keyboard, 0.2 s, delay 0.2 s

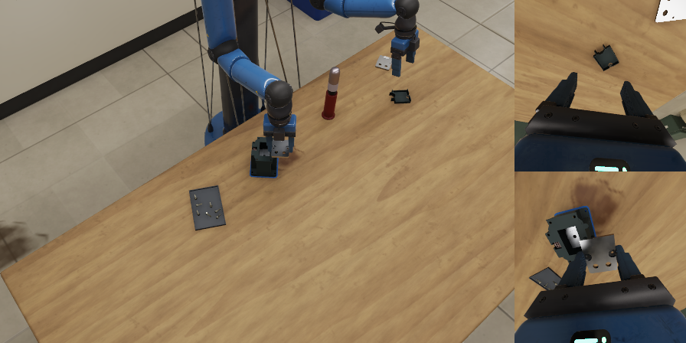R 65 1230 977, 5 100 -4, 99 -5 -9, 55. L 497 1202 1309, 15 98 -14, 66 0 75, 80. Base. Camera 1359, -1 81 58, 100 1 0

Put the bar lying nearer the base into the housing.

R> a14 f13 s4 i1 j1 x10
